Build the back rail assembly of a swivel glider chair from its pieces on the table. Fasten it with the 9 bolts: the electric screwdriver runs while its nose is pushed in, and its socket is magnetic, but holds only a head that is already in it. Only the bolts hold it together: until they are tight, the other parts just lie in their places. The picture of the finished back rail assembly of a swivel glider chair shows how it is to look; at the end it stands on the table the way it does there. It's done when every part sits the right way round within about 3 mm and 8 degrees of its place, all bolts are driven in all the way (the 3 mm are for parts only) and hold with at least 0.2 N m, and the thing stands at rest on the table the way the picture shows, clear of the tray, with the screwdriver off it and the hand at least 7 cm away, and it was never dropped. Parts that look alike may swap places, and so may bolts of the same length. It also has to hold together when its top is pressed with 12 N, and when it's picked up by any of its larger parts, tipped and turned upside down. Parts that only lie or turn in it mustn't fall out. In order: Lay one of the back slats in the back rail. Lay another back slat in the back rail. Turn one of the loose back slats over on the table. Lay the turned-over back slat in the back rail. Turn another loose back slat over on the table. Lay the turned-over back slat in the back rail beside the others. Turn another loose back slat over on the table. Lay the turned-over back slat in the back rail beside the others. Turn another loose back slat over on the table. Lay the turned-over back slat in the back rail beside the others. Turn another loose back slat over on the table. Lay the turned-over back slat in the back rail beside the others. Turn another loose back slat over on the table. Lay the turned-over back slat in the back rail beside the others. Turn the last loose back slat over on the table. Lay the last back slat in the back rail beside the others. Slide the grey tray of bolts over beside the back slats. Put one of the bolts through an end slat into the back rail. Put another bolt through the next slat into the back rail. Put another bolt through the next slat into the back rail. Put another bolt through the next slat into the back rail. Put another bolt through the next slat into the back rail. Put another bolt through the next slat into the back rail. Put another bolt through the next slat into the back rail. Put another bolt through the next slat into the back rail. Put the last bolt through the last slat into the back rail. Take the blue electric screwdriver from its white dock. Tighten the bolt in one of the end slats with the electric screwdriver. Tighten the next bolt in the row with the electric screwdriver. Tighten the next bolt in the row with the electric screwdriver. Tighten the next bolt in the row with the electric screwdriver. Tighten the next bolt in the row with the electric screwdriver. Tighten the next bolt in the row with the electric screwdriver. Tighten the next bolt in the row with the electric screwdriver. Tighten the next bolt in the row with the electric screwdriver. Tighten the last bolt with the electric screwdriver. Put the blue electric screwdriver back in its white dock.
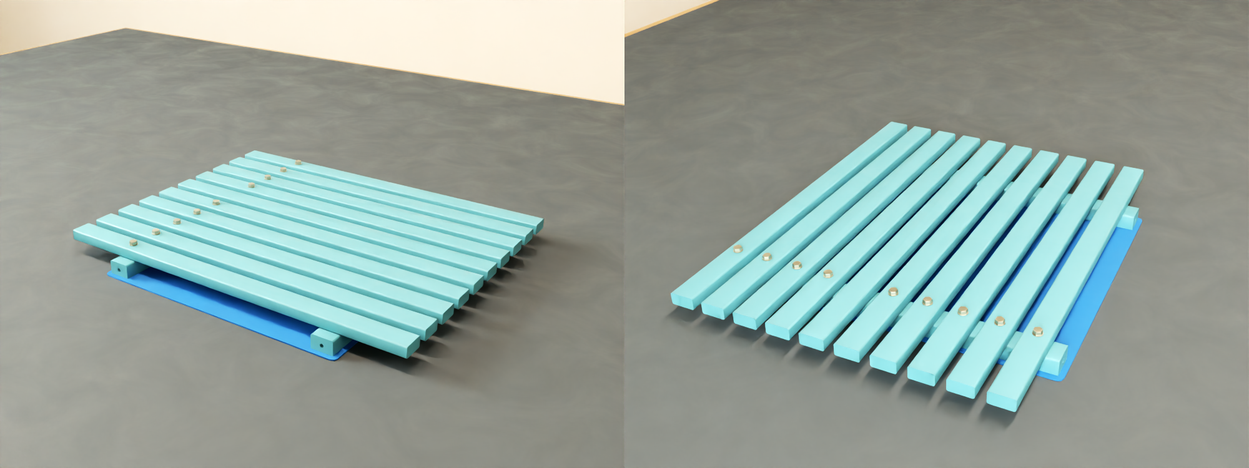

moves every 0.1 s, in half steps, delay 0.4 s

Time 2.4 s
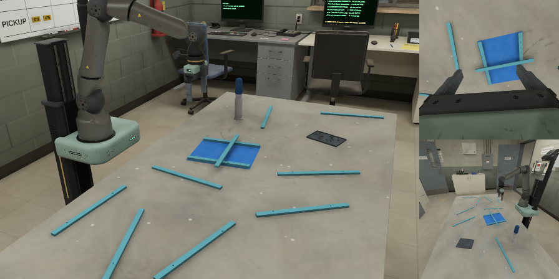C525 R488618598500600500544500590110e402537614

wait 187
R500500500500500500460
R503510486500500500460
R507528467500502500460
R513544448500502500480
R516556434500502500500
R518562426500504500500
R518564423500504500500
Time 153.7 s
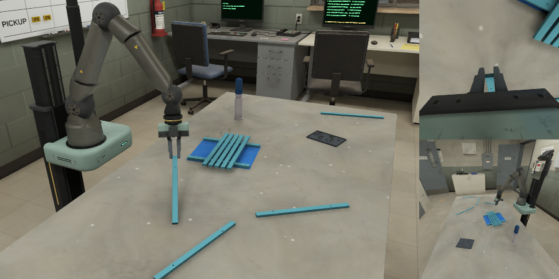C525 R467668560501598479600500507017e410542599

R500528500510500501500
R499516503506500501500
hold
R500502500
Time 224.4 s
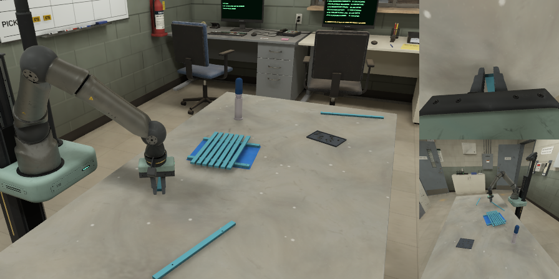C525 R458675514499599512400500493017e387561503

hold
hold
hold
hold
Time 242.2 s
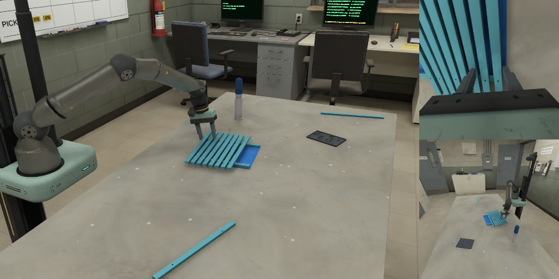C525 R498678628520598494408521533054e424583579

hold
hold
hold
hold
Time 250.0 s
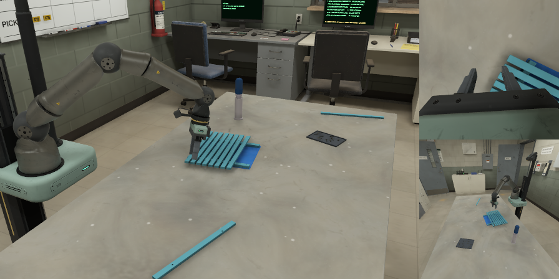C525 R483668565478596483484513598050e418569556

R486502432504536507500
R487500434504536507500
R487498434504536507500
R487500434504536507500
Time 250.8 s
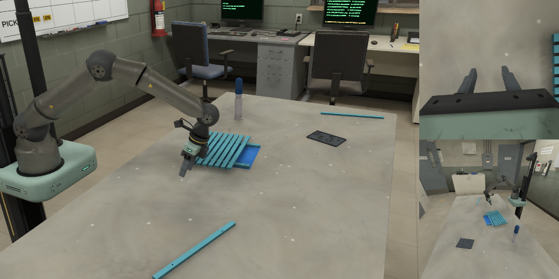C525 R477668535464593505538510592050e418571538

R492500433508536504500
R489498433508536504500
R490500435507536503500
R493500435507536503500
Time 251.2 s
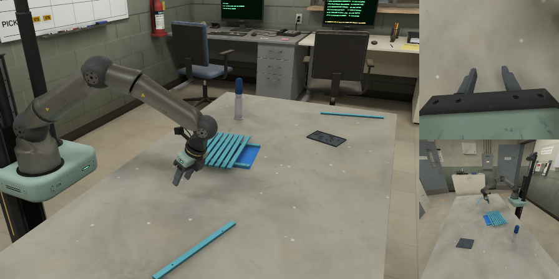C525 R475668520463591520562508578050e418574528

R493500432507536503500
R492500433508536502500
R493500435508536502500
R494500434508536502500
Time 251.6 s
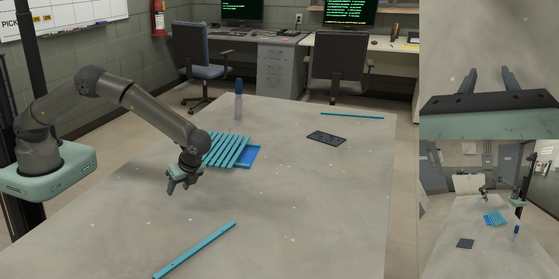C525 R473667505468588535581506558050e415578517

R495500431507536500500
R492500431507536500500
R494502434509536499500
R496502433508536497500
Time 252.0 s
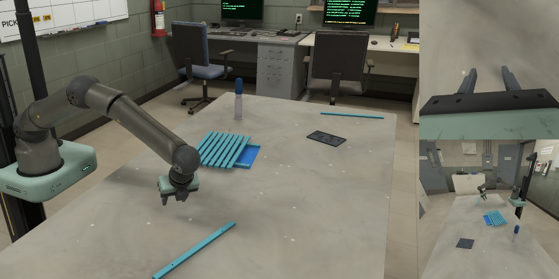C525 R471667490478585548594505534050e412583507

R495502431508536497500
R495502431508536497500
R495504431508536497500
R494504434508536497500
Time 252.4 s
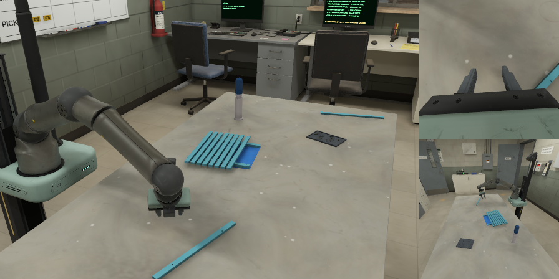C525 R470667475494582557600503506050e408589497

R495506431507536496500
R498504429507536496500
R498504429507536496500
R495504428506536494500
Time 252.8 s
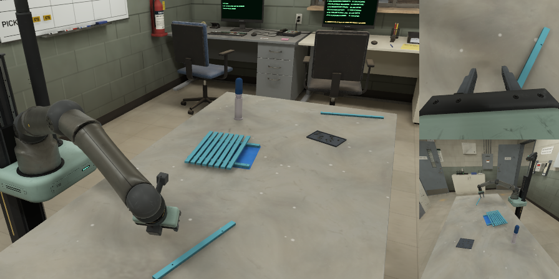C525 R469668459512578561598502478050e403595487

R495504428506536494500
R499506433504534495500
R499506448502528496500
R497502463502518496500
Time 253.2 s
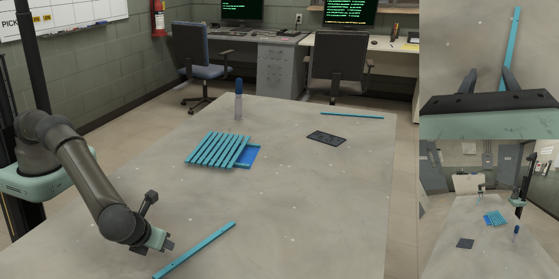C525 R468669444531574559588501452050e397603480

R501502483501508497500
hold
R500498500
hold
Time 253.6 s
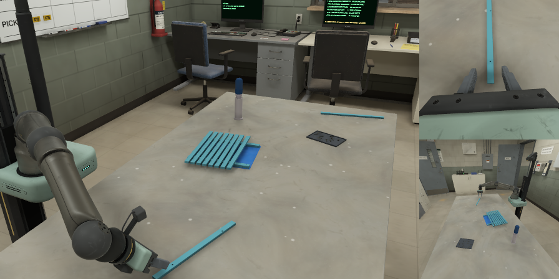C525 R467669430547571553575500433050e392609474

hold
hold
hold
hold
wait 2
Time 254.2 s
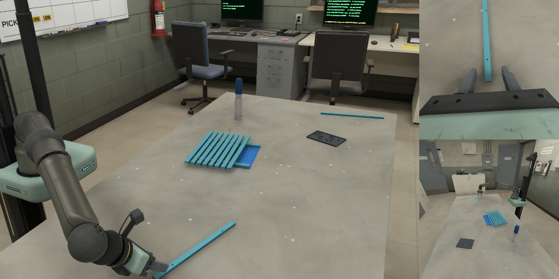C525 R468670429549571552573499432050e391610473

R500504500
R497516502500502500500
R495528503
R495534503500502500500
R497538502
R497532502
R498522501
R500512500
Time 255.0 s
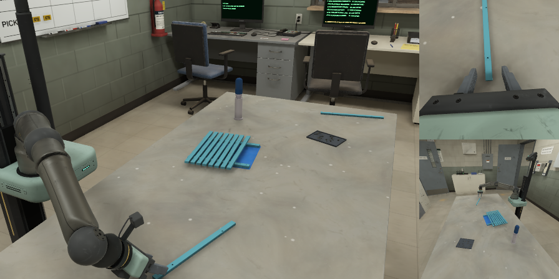C525 R467673429549571551573499431050e391609473

R500508500
hold
R501502502
R500500500500500500463
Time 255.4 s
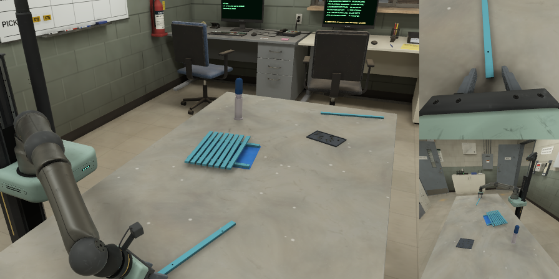C525 R466680430549571551572499431050e391611473

R500500500
hold
hold
hold
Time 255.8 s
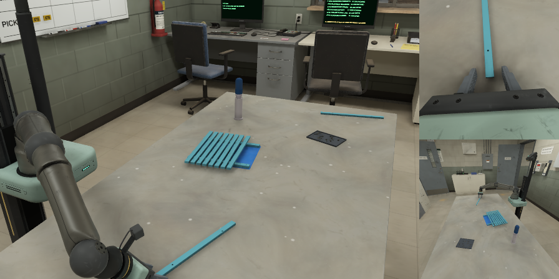C525 R466681430549571551572499431050e391612473

hold
hold
hold
hold
R500500500500500500496
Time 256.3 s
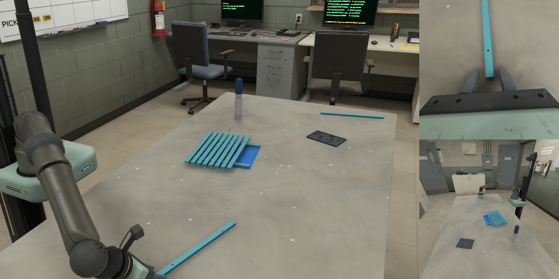C525 R466681430549571551572499431023e391612473

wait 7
R500488500
R500466500
R501442509496498505500
R503424522489496512500
R504414531482494517500
R503410534479492519500
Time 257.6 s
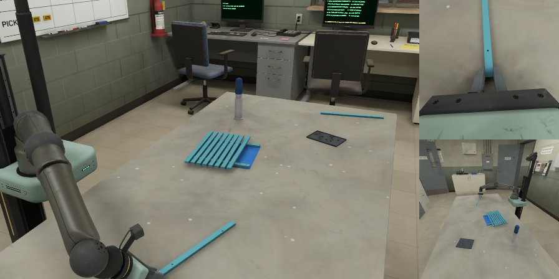C525 R466680430549571551572499431017e391611473

R503412537476492521500
R502414539474492522500
R503414541474492522500
R504416543474492522500
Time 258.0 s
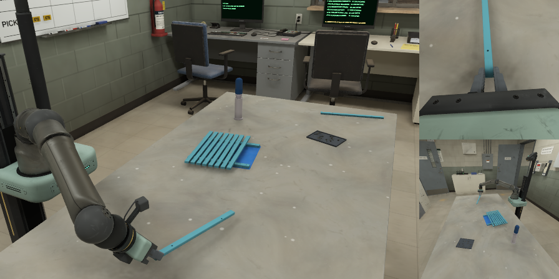C525 R467665434542578546574500433017e392595479

R504418543471490522500
R504420543471490522500
R504422543471492522500
R503426541471492522500
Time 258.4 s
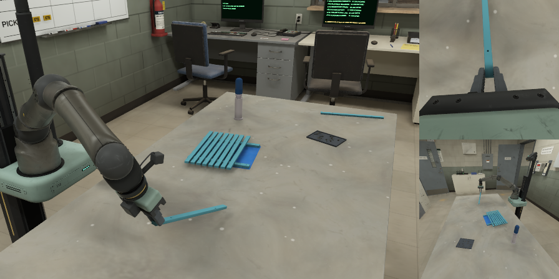C525 R467645443526592531578499437017e396576494

R501432540470492520500
R502438539470490520500
R503442541470490520500
R505448540469492518500
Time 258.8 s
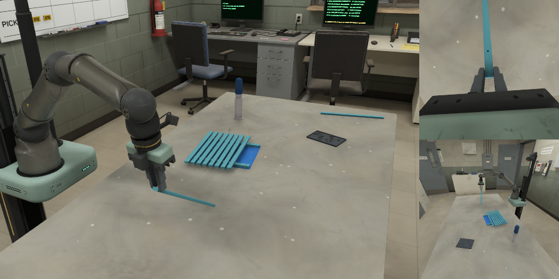C525 R468627452508599510582499443017e399565510

R503452541468492517500
R504458543469492518500
R504464543469492518500
R505472540468490517500
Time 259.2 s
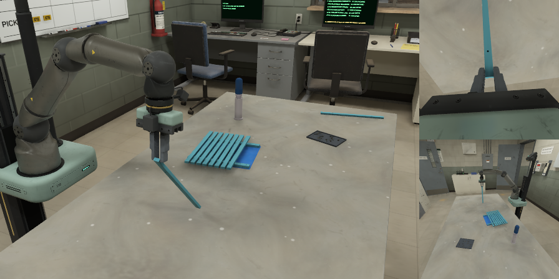C525 R469613461493599487586500449017e401559524

R502476539467490515500
R502482539468492514500
R503490541468492514500
R503498541467492515500
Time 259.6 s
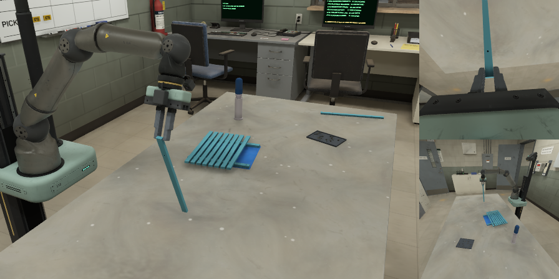C525 R469604470481591462589500455017e402555537

R503510541467492515500
R505524540467492512500
R502534539467492512500
R503546541466492513500
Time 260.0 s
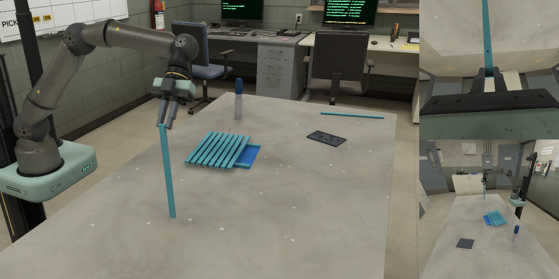C525 R470600479475575439592499462017e401552549

R505554547469492511500
R509554557474494508500
R514548568486496504500
R522542577498498501500
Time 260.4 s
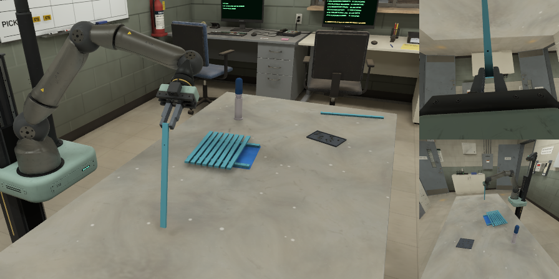C525 R471604488473554420595499468017e402553560

R524538583514500496500
R523546585529500493500
R524550583535500491500
R525554580537500490500
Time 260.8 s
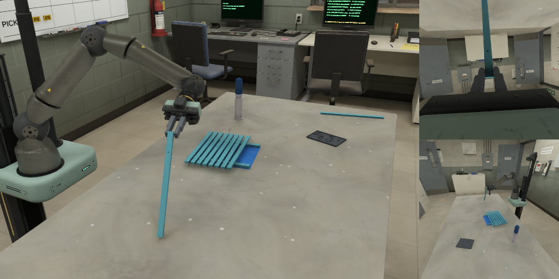C525 R473616501474536410596500473017e406559571

R522558577538500489500
R520560573538500489500
R520564566537500490500
R517568558537500490500
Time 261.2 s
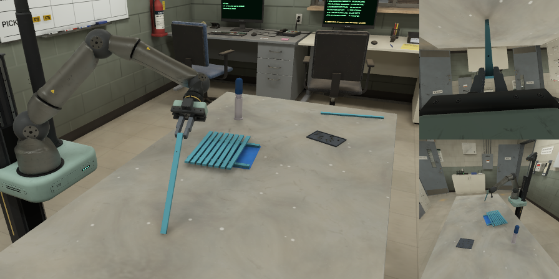C525 R478626519477552418596500473017e408561574

R514570550538500489500
R514572543538500489500
R513576537538500489500e508500466
R508578530538500489500
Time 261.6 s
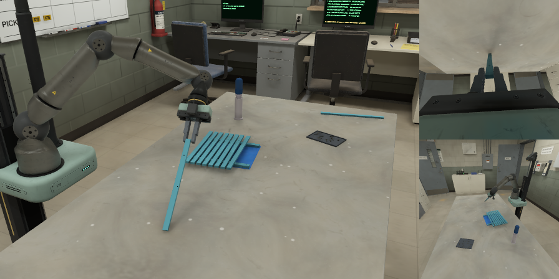C525 R483639536482574435596500473017e410563573

R507578524535500488500
R506578520535500488500
R504572514534500489500
R503560508529500493500
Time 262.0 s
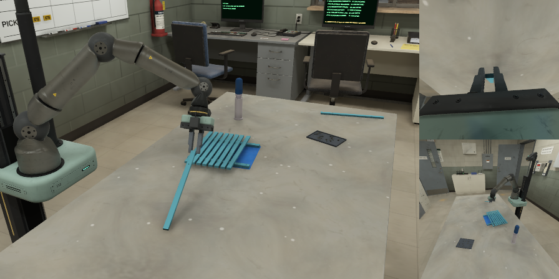C525 R486656546488590459596500473017e412563568

R502550506524500493500
R501542504520500494500
R499532503516500494500
R498520501
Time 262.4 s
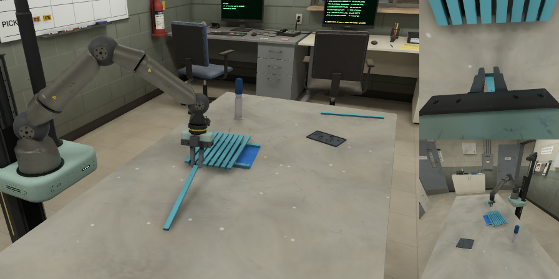C525 R488672551496599484596500472017e414565560

R500510500
hold
hold
hold
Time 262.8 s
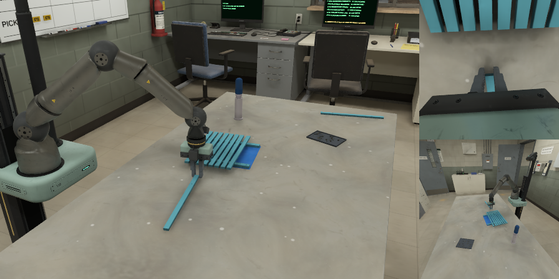C525 R488682552500600499596500472017e417567553

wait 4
R500500500500500500533
hold
hold
hold
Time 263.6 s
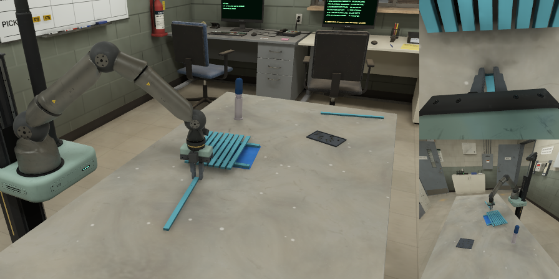C525 R488683552501600500596499472017e417568552

R499494498
R498474497
R494460484
R487460456
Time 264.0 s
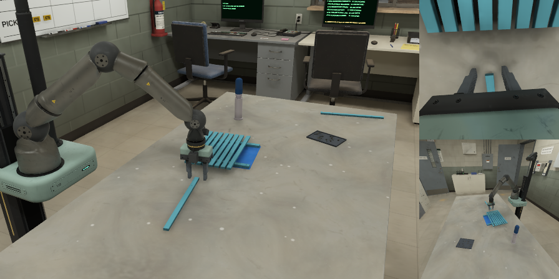C525 R488683552501600500596499472050e417568552

R478464428
R476470417
R479474422
R482482437e483488463
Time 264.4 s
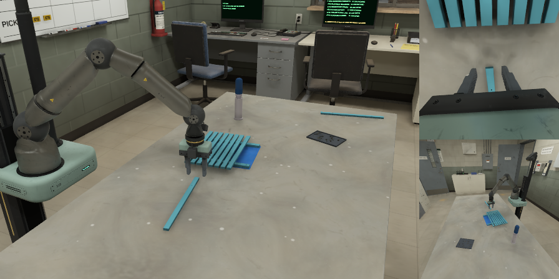C525 R487677549501600500596499472050e415565552

R487488458
R494494480
hold
hold
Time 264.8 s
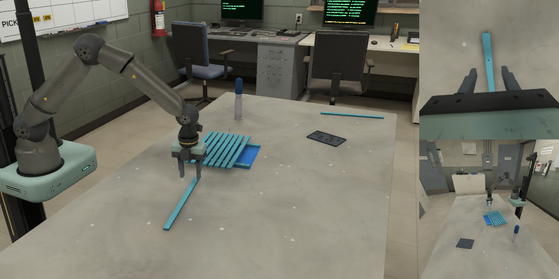C525 R482671532501600500596499472050e409560544

hold
hold
hold
hold
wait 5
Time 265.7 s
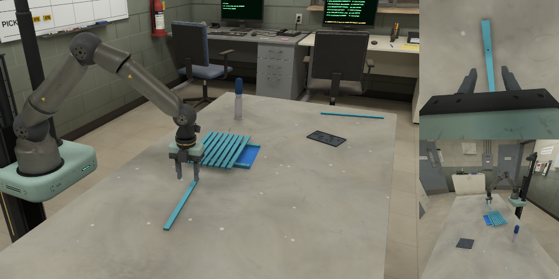C525 R481670528501600500596499472050e407559540

R500508500
R502522503
R502536506
R502546506
R502544503
R501536502
R498524501
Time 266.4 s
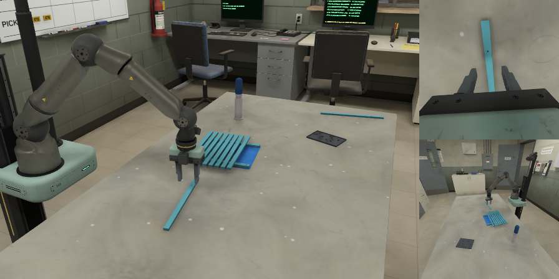C525 R481673529501600500596499472050e408560540

R500514500
R500508500
hold
hold
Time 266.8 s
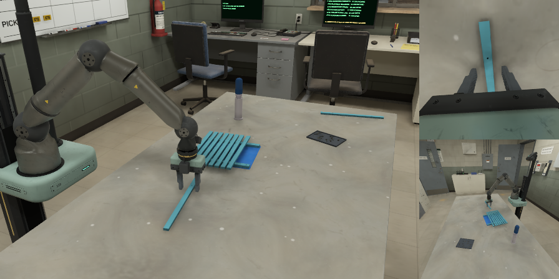C525 R481682530501600500596499472050e413564540

R500498500500500500461
hold
hold
hold
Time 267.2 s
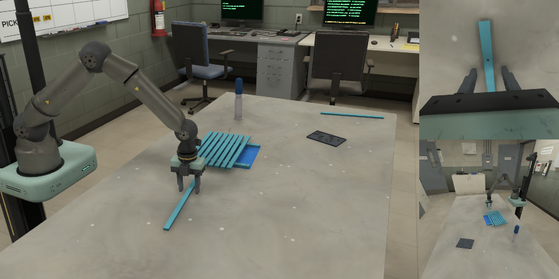C525 R481683530501600500596499472050e413565540

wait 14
R500490500
R502470499
R513452506500502500500
R536442517501504502500
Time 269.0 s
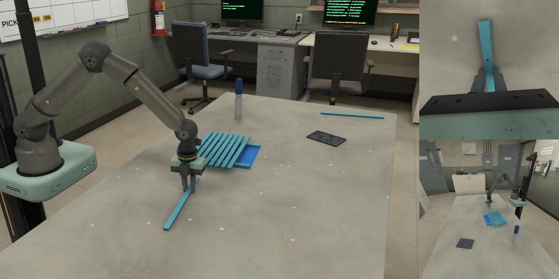C525 R481683530501600500596499472017e413565540

R559450528500508500500
R578472534500510500500
R587492540502510499500
R587506540502510499500
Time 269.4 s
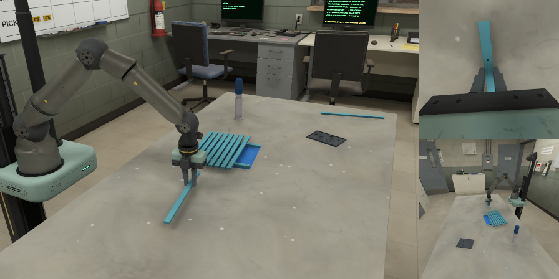C525 R484675531501600500596499471017e411563541

R574512535502508499500
R557516527500506500500
R534512515499504498500
R514506507
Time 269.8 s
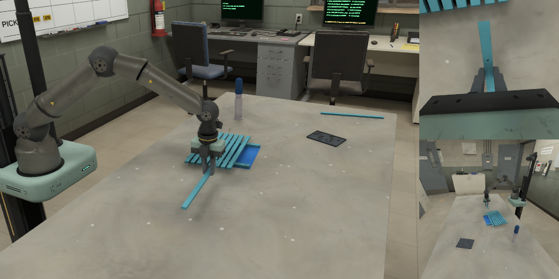C525 R501670539500600501593500464017e418570545

R503500501
hold
hold
hold
